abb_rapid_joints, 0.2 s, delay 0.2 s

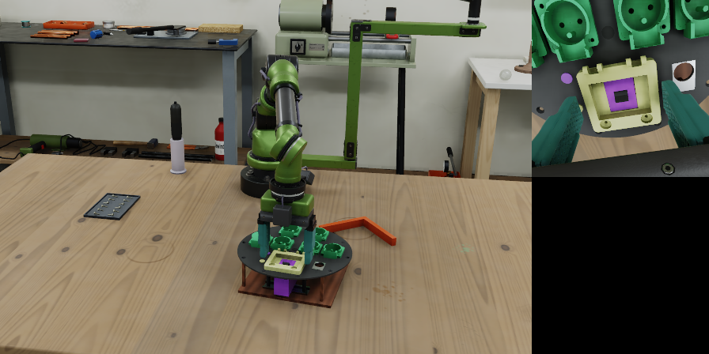R joints -13 52 -4 58 -20 83 -6, 550 110 849, 0 0 -100, 15 99 0, 79. Camera 1726 242 1466, -92 -14 -36, -15 99 1
MoveAbsJ [-12.9,51.7,-3.5,58.4,-20.4,82.8,-5.6], vmax, fine, tool0;
g_MoveTo 79.4;

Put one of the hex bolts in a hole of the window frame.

MoveAbsJ [-9.1,40.3,-4.4,73.5,-18.1,78.2,-5.1], vmax, fine, tool0;
